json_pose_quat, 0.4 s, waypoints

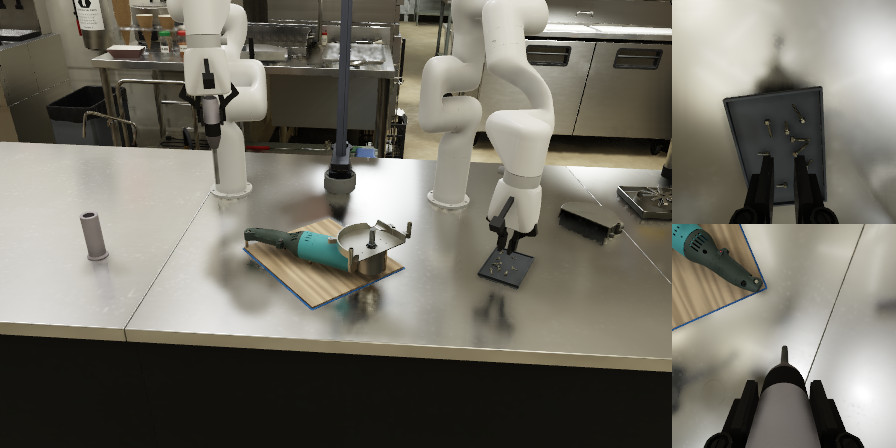R 299 -300 310, 17 6 -98, 31 -95 -1, 37. L 436 404 82, 0 0 -100, -60 -80 0, 15. Camera 1468 48 674, -88 -3 -48, -5 100 3
{"right": {"position": [0.299, -0.300, 0.310], "rotation": [0.018, -0.984, -0.154, -0.090], "gripper": 0.037}, "left": {"position": [0.436, 0.404, 0.082], "rotation": [0.002, 0.949, -0.315, -0.001], "gripper": 0.015}}

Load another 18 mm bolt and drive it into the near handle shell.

{"right": {"position": [0.299, -0.300, 0.311], "gripper": 0.000}, "left": {"position": [0.445, 0.416, 0.053], "rotation": [0.001, 0.975, -0.222, 0.000]}}
